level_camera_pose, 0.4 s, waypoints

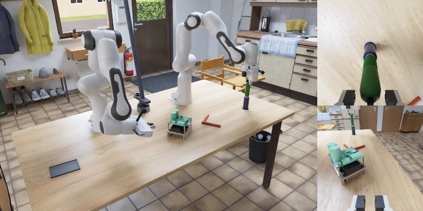R -60 678 1227, 89 21 40, 41 0 -91, 13. L 645 625 1758, 2 100 0, 7 0 -100, 39. Camera 845, -1 41 91, 100 3 0
R485670557589521540541500409013 L661656689502600500507500400039

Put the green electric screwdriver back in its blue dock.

R485669557589521540541500409013 L661649689502600500507500400039
